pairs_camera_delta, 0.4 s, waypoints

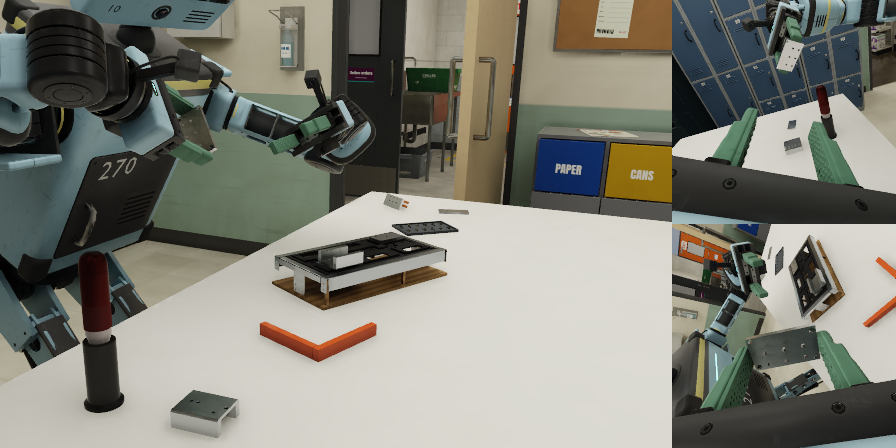R -180 -115 772, 35 19 92, 38 87 -32, 65. L -69 -135 971, -40 29 -87, -79 38 48, 53. Base. Camera 422, 2 -97 -25

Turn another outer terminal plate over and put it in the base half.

R: position x=+53 y=-21 z=+75 rotation rx=+14.9 ry=+2.1 rz=-3.4 grip=-10 | L: position x=-12 y=+2 z=-27 rotation rx=-3.5 ry=-0.7 rz=+1.3
